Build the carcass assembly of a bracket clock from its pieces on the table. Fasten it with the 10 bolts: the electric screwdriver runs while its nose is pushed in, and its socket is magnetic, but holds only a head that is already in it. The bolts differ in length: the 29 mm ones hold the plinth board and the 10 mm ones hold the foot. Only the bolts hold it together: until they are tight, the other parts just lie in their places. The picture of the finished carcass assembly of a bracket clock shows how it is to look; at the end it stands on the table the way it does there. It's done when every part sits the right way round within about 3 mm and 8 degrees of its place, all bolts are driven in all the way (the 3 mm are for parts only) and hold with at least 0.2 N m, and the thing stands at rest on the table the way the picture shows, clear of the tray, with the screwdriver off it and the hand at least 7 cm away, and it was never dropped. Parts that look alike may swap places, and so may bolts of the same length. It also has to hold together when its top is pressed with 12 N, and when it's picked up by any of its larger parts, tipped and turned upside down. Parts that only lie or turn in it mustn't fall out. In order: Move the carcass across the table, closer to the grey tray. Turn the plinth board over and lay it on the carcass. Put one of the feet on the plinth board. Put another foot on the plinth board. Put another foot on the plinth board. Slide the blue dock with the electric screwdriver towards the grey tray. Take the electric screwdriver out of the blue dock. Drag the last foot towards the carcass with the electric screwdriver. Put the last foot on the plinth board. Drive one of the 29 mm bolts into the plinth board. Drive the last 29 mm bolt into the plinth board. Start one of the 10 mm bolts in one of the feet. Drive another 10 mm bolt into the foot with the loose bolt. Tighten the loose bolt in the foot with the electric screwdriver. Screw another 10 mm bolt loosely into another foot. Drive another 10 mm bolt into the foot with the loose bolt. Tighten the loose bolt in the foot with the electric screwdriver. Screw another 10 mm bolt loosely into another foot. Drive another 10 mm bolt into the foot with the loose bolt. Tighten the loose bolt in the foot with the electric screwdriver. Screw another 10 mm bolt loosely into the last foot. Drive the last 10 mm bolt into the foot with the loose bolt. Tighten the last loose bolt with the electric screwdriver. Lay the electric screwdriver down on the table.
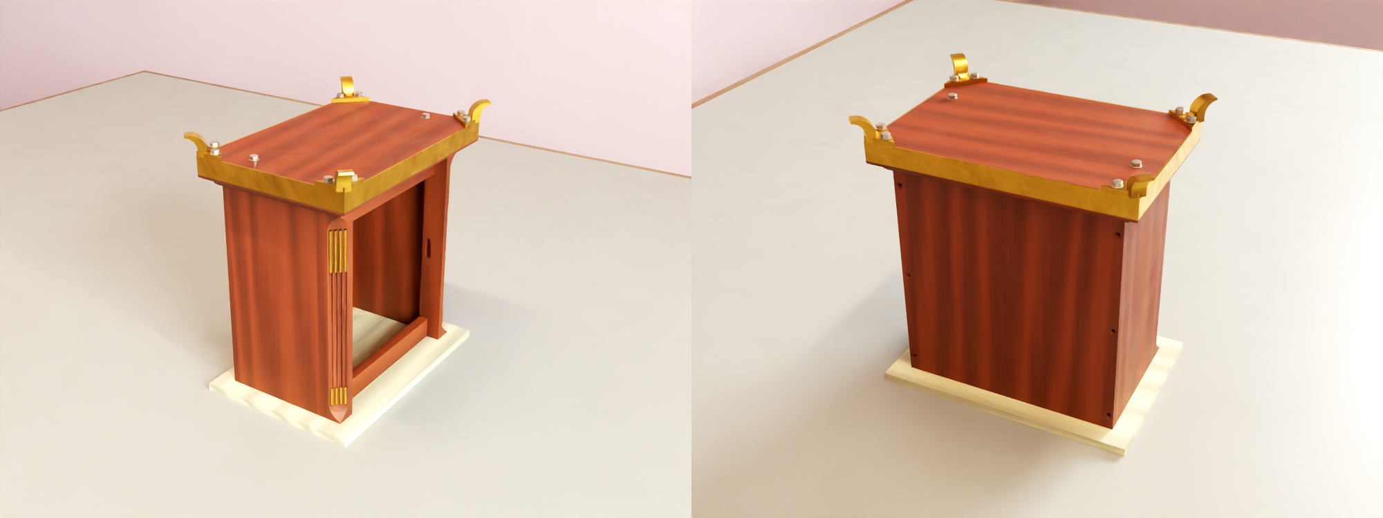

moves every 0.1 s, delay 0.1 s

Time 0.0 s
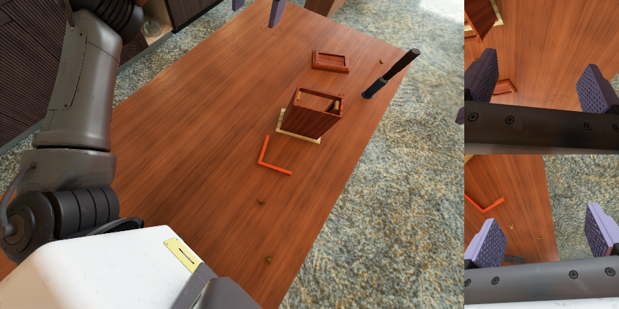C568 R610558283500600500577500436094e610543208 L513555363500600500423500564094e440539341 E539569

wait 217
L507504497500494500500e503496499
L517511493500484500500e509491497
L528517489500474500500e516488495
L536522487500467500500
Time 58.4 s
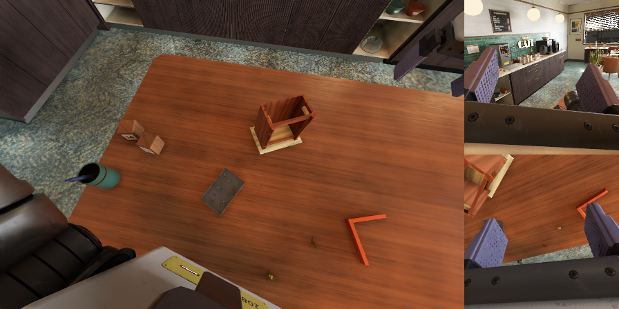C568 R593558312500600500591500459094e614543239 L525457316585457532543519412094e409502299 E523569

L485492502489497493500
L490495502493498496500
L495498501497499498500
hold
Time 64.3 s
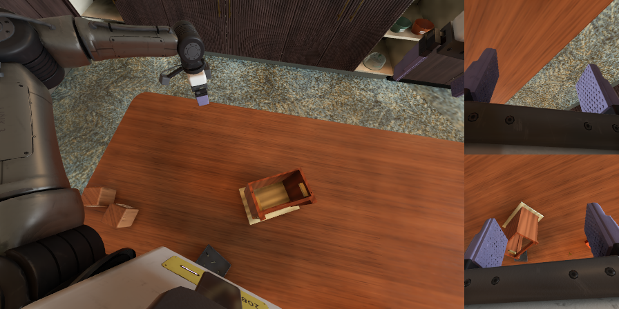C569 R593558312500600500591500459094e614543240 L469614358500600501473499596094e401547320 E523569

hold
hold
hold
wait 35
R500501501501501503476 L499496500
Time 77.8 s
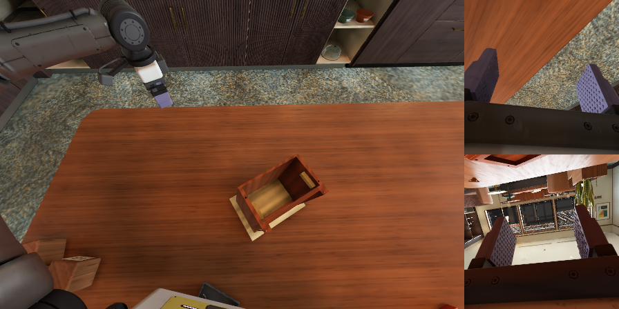C562 R747588229586550507492500600070e643573175 L436588343500600500446500584094e381537283 E507563

E340440
E330437
E328436
E333438
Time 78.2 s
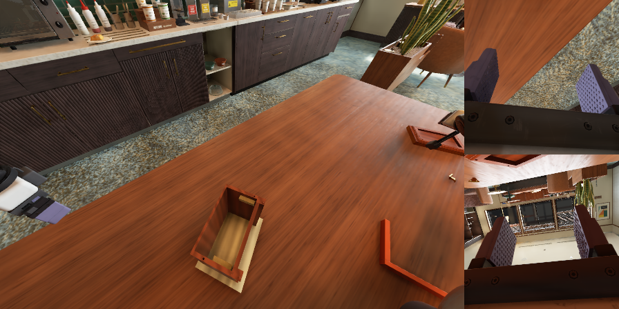C548 R696592382563550560431500573070e648577275 L382592276500600500405500532094e377542195 E468548

E344441
E362448
E386457
E414468
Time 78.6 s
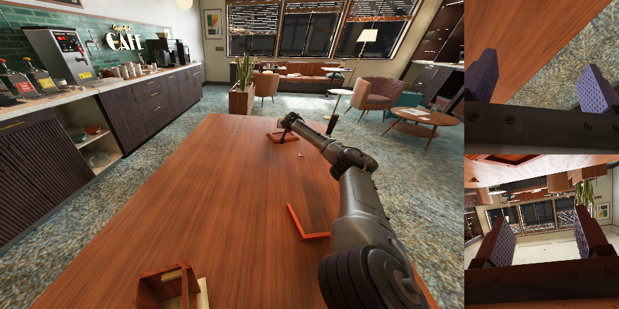C534 R562597469513550586401500516070e590582355 L378598193499600500405500468094e424547125 E431534

E446480
hold
hold
hold
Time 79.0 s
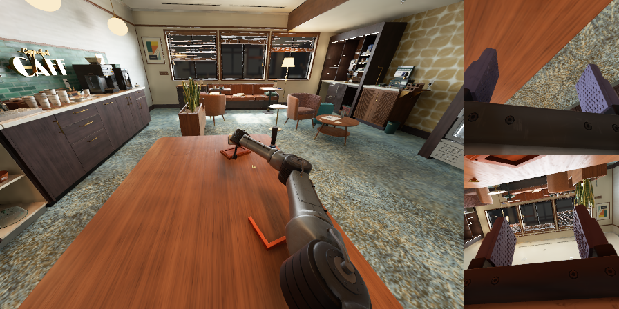C529 R502600476493550586400500492070e556584372 L390600164500600500416500446094e450549109 E417529

hold
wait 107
R500501500500500500460
R500506504500500500460
R499513510500500500460
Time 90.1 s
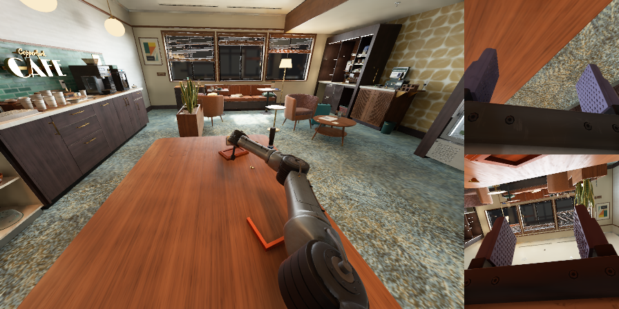C528 R501600476492550586400500491070e556585373 L390600163500600500416500445094e451549109 E416529

R498517513
R498517513499500500460
R498517512499500499460
R498518512500500499463
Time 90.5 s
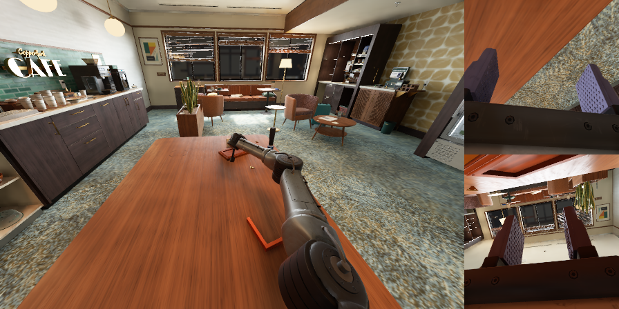C528 R500607482492550586400500491044e551583374 L390600163500600500416499445094e451549109 E416529

R498518512
R498517513
R499517513
R499516512
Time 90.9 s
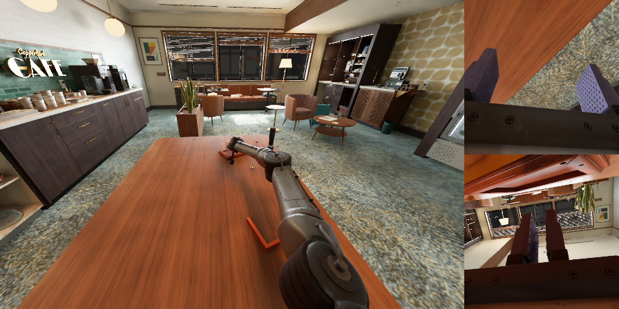C528 R499614487492550586400500491012e542580375 L390600163500600500416499445094e451549109 E416529

R499514509
R499511505
R500509502
R500508501
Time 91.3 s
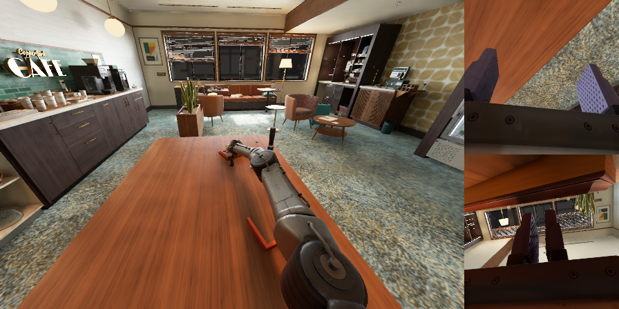C528 R499620490492550586400500491012e531580375 L390600163499600500416499445094e451549109 E416529

R500507500
R499507500
R499506496
R498503491
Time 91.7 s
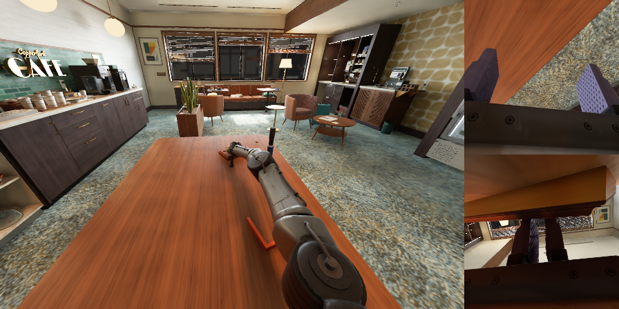C528 R499623490492550586400501491012e529581375 L390600163500600500416499445094e451549109 E416529

R498501488
R497501485
R496502482499500500500
R494503478497500500500
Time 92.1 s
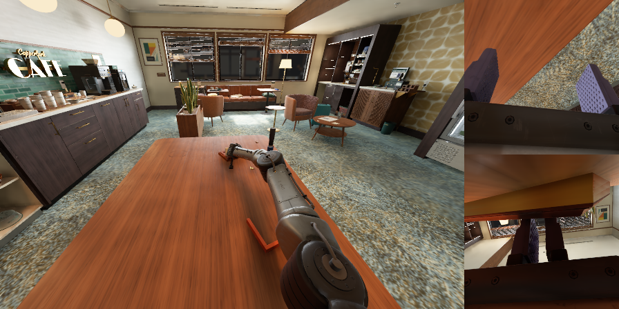C528 R498623486493550587400501491012e537581375 L390600164500600500416500445094e451549108 E416529

R492504473496499500500
R490505467495499500500e526500497
R492506464494499500500
R493506465494499500500
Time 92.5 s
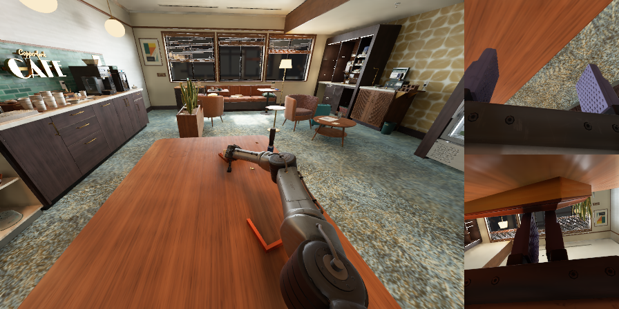C528 R494622476492553584401501490011e547582374 L390600164499600500416500445094e451549109 E416529

R494506467495499500500
R494505468495499499500
R492501470495499499500
R491500472495499500500
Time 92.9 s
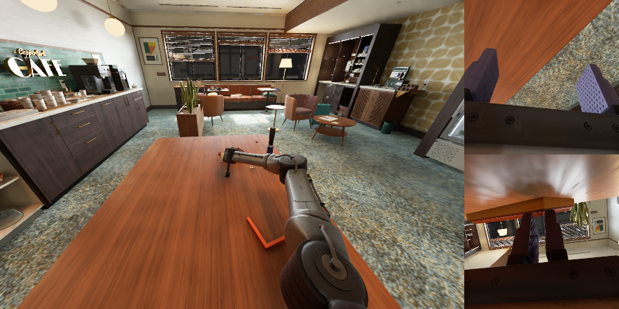C529 R491624463491558581401501488012e556582373 L390600163500600500416500445094e451549109 E416529

R491500471496498500500
R492501470496498499500
R493501470495499499500
R492501471495499499500
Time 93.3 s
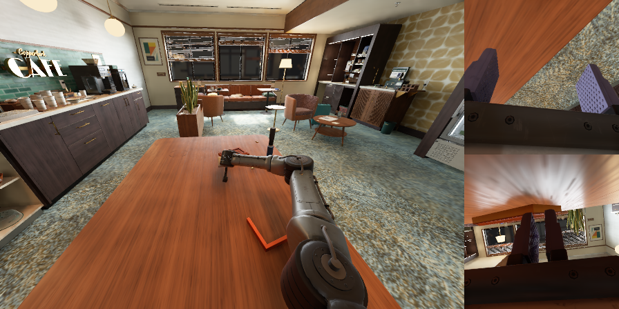C528 R488624451489563577401500486012e560582372 L390600163500600500416500445094e451549109 E416529

R491500471496499499500
R492501471496499499500e506503498
R492501471496499500500
R492501471496498500500
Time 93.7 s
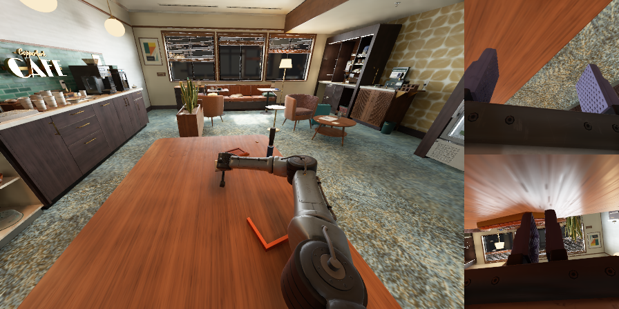C528 R485624438489568573401501485012e563582371 L390600163499600500416499445094e451549109 E416529

R491500471496498499500
R492500472496499499500
R492501472496499499500
R492501471495499499500e499502500
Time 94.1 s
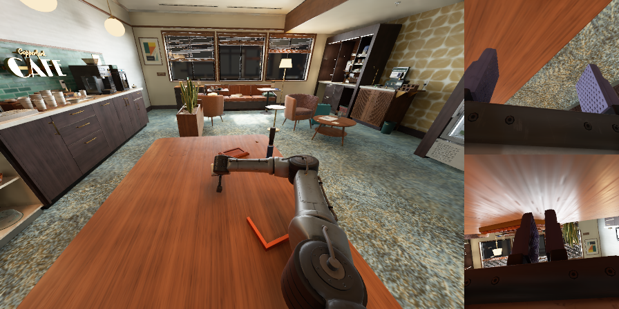C528 R481624426488572569402500482012e564581370 L390599163499600500416499445094e451549109 E416529

R492501471495499499500
R492501471496499499500
R492501471496499499500
R492500471496499500500
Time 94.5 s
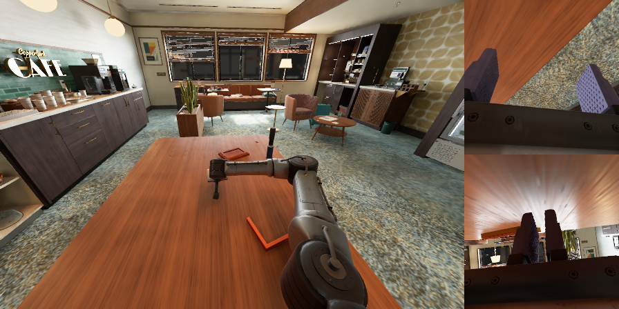C528 R478625413488576564402501481012e564582370 L390600163500600500416500445094e451549109 E416529

R492501472496498499500
R492501471496498499500e494502502
R492501471496499499500
R492500471496499499500
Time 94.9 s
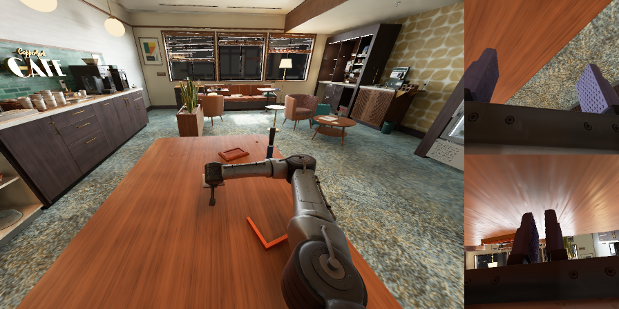C528 R474624401487579559402500479012e562580371 L390599163499600500416499445094e451548109 E416529

R492500471496499499500
R492501471496499499500
R492501471496499499500
R492501470496499499500
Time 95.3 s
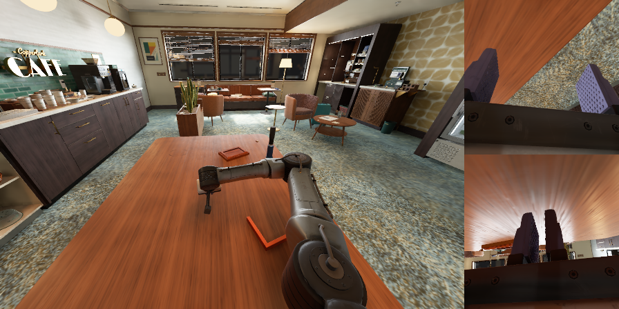C528 R471624389488583555403500477012e558580372 L390598163499600500416499445094e451549109 E416529

R492501470496498499500
R492501471496499499500
R492501472496499499500
R492500472496499499500
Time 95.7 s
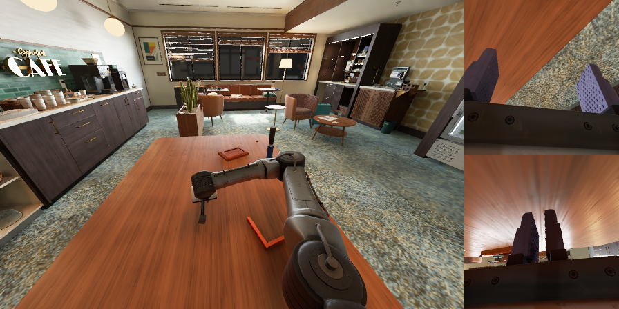C528 R467624376488586550403500475012e553579373 L390598163500600500416499445094e451549109 E416529

R493500476496499499500
R495501481497499499500
R497501489
hold
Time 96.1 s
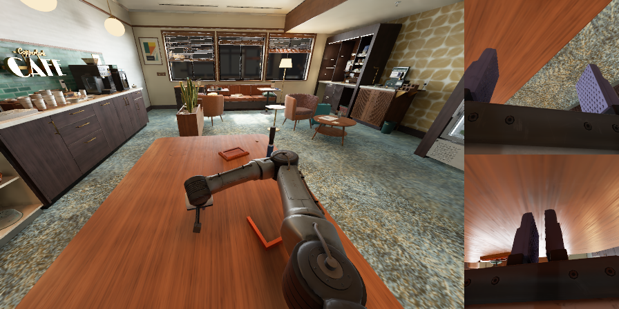C528 R465624367488588546403500474012e547579374 L390598163500600500416499445094e451549109 E416529

hold
hold
R500500500
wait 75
R500495501
R501488502500500500540
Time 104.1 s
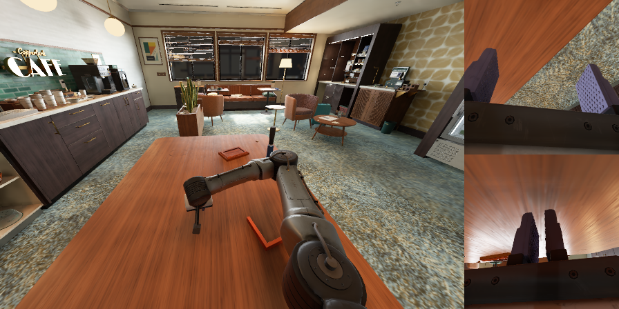C528 R465624366488588546403500474012e546579375 L390598163500600500416500445094e451549109 E416529

R501478503500500500540
R501471504500501500540
R503474517501504502540
R507483535502507503540
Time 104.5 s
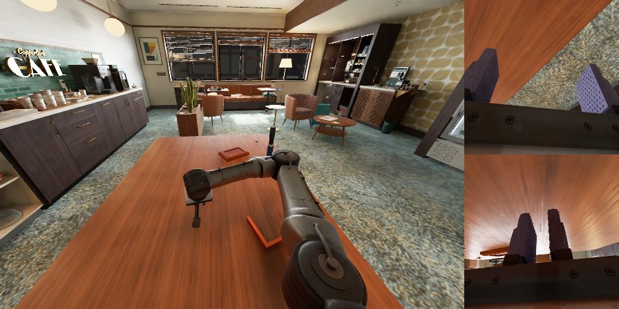C528 R465616367488588546403500474022e547578374 L390598163500600500416500445094e451549109 E416529

R511490548503509504539
R513493552503510505500
R513493552503510505500e517505496
R512493552503510505500
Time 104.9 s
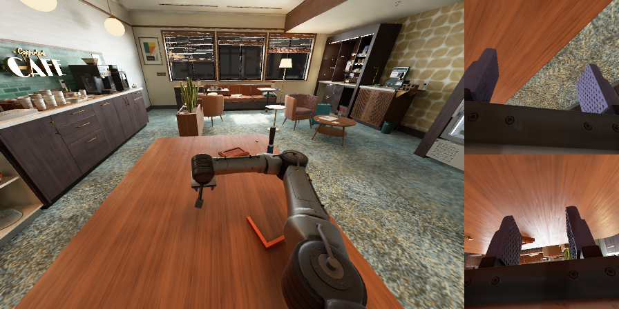C528 R469611385489586550401495486058e554578373 L390598163500600500416500445094e451549109 E416529

R511493552503510506500
R511493553504510506500
R512493553504510506500
R513493552504510506500e502503499
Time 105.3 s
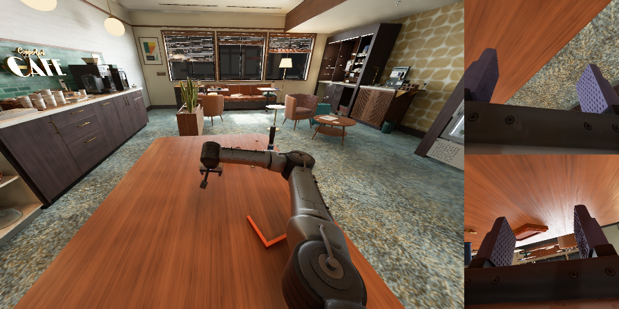C528 R474607407490583555401488500070e559578372 L390597163499600500416499445094e451548109 E416529

R512493552504509506500 Le499498500
R511493552504509506500e496502501
R511493552504509506500 Le500497500
R513494552503510507500e490503502
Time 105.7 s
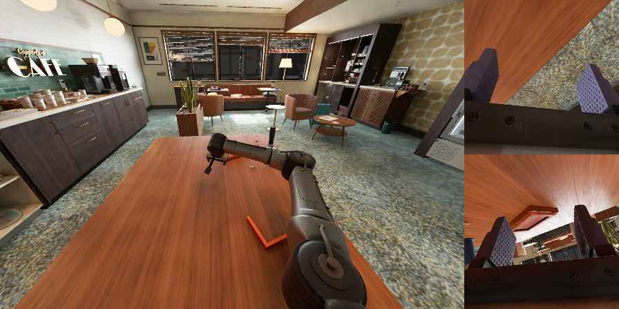C528 R479604429491580560403479513070e559578372 L390598163499600500416499445094e451548109 E416529

R513492553504509507500
R511494553504509507500
R511492552504509507500
R510493552504509507500
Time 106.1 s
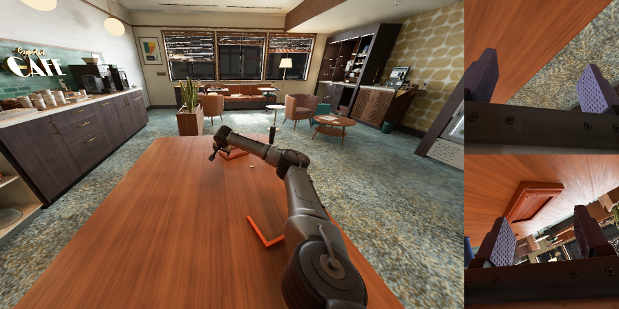C528 R485601452492576564408469525070e553578373 L390598163500600500416500445094e451548109 E416529

R510493552504509506500
R509493550504508506500
R508493543504507506500e459490502
R506495533503505505500
